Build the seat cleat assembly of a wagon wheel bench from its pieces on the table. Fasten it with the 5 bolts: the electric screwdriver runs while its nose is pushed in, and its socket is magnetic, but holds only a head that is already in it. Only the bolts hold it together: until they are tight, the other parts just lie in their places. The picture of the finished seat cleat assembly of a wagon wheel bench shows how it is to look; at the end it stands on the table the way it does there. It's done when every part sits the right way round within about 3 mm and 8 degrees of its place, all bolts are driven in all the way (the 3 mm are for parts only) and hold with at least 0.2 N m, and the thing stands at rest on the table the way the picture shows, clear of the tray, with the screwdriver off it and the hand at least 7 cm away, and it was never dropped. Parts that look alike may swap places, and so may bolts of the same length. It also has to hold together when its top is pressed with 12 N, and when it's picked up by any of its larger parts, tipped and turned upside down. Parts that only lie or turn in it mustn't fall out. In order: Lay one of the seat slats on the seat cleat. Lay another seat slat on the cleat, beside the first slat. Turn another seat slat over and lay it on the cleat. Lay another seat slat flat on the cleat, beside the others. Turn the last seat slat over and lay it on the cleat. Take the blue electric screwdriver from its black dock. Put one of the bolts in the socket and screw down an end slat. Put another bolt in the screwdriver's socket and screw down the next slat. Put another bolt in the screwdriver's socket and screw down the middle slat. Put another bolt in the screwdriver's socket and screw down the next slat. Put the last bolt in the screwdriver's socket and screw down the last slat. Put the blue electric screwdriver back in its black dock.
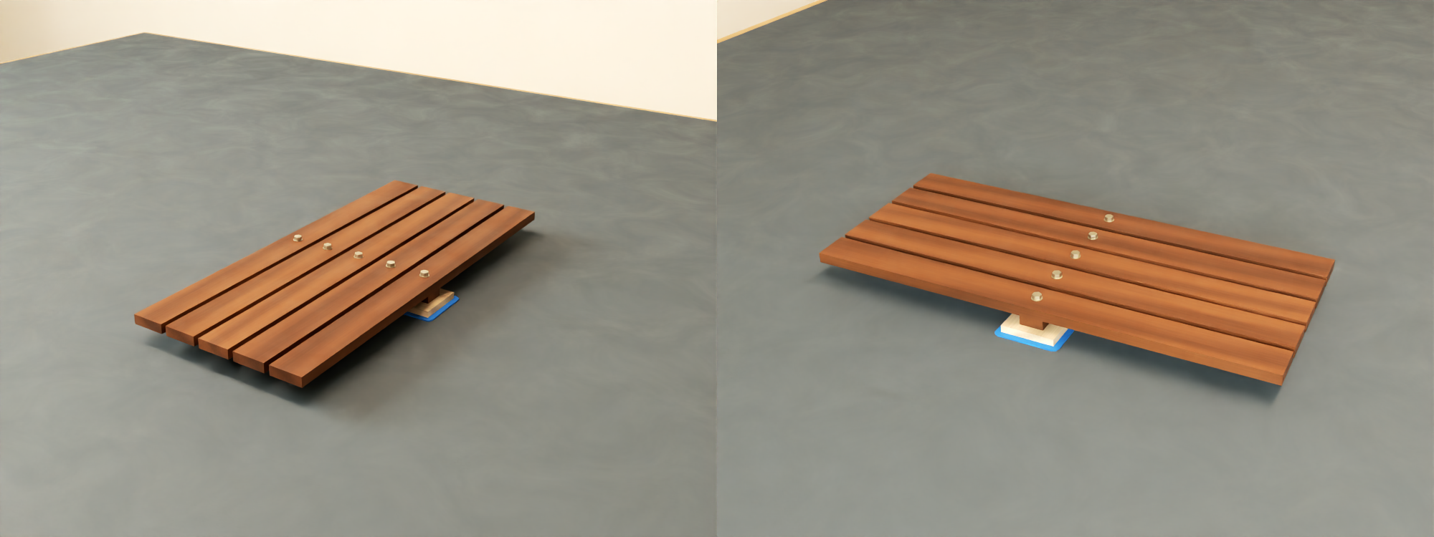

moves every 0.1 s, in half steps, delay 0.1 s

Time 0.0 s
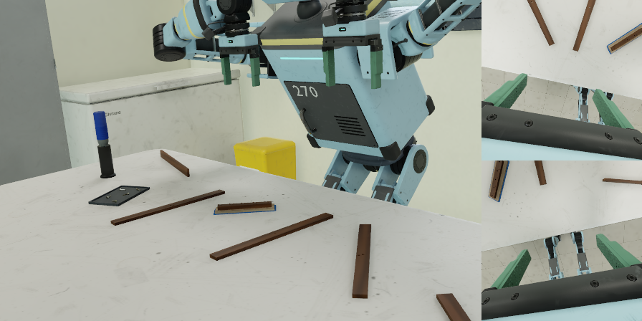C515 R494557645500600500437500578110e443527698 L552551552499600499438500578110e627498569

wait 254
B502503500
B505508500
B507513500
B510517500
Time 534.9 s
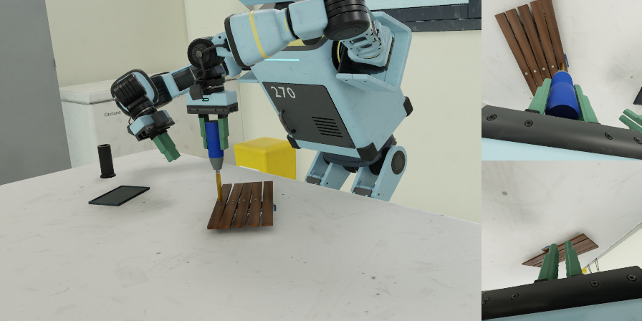C515 R447598621549582471552499586012e424566713 L477584581500600499415500553036e550514562

L500510500
hold
hold
hold
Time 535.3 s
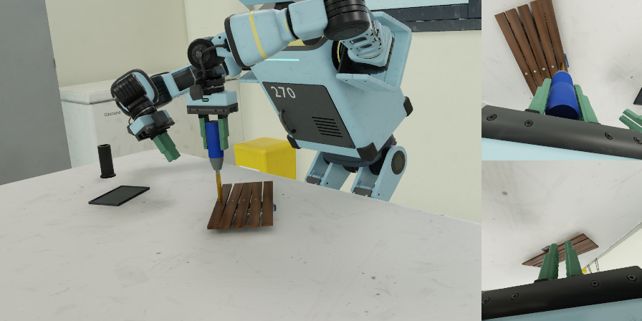C515 R447598621549582471552499586012e424566713 L477584581500600499415500553036e550514562

L500510500
hold
hold
hold
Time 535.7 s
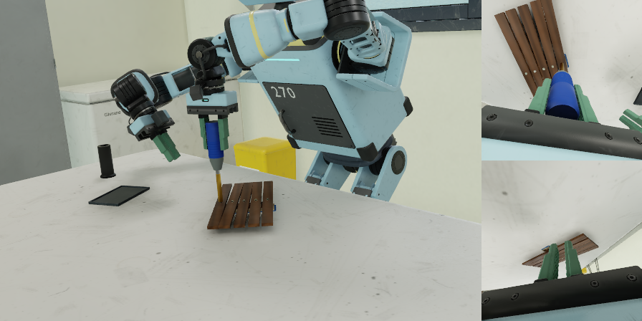C515 R447598621549582471552499586012e424566713 L477585581500600499415500553036e550514562

hold
L500510500
hold
hold
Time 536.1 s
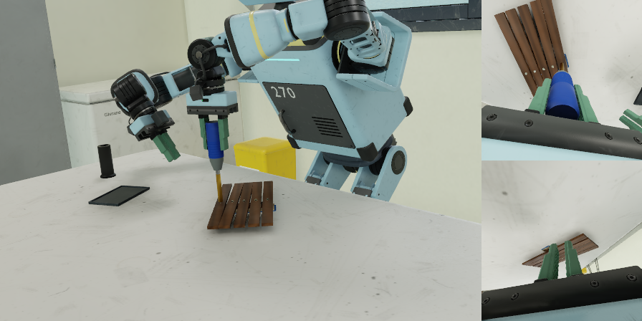C515 R447598621549582471552499586012e424566713 L477585581500600499415500553036e550514562

L500510500
hold
hold
hold
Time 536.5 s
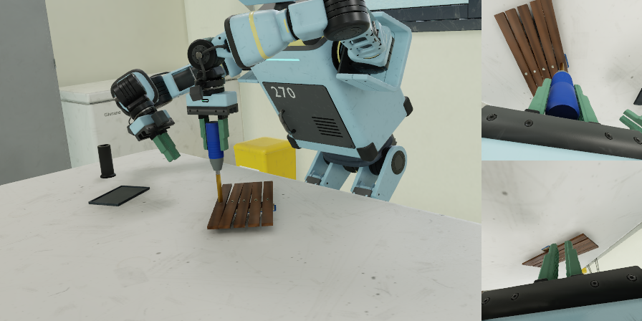C515 R447598621549582471552499586012e424566713 L477585581500600499415500553036e550514562

hold
hold
hold
hold
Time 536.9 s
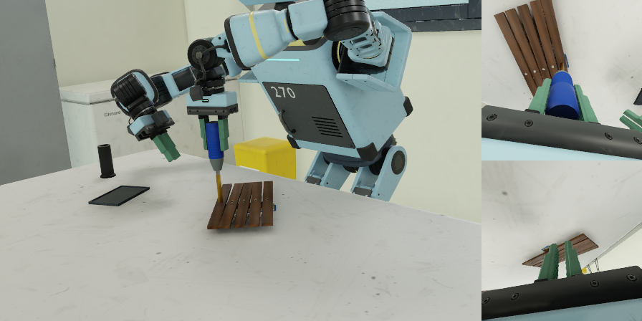C515 R447598621549582471552499586012e424566713 L477585581500600499415500553036e550514562

hold
hold
hold
hold
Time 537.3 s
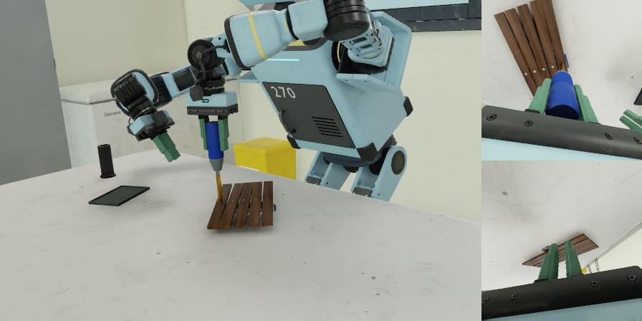C515 R447598621549582471552499586012e424566713 L477585581500600499415500553036e550514562

hold
hold
hold
hold
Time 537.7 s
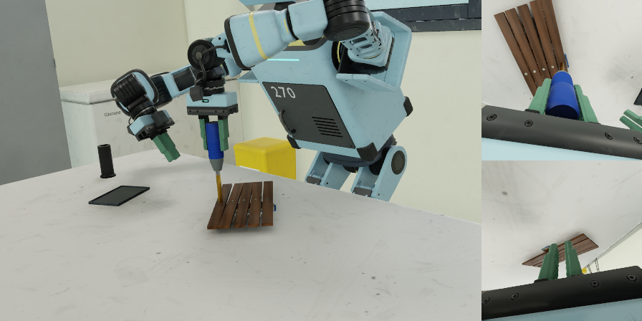C515 R447598621549582471552499586012e424566713 L477585581500600499415500553036e550514562

hold
hold
hold
hold
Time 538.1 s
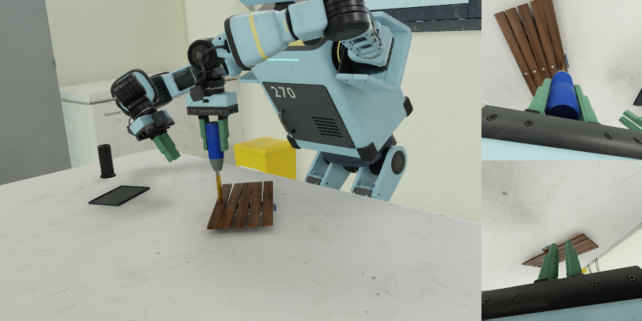C515 R447598621549582471552499586012e424566713 L477585581500600499415500552036e550514562

hold
hold
hold
hold
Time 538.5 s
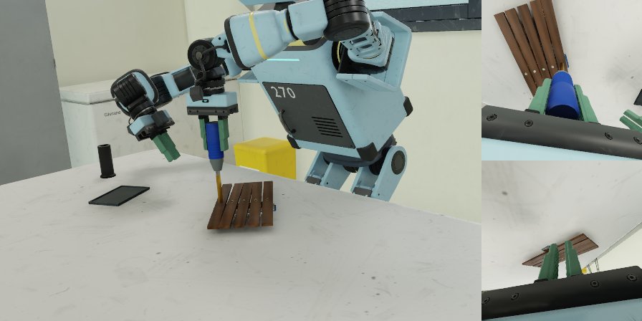C515 R447598621549582471552499586012e424566713 L477585581500600499415500553036e550514562

hold
hold
hold
hold
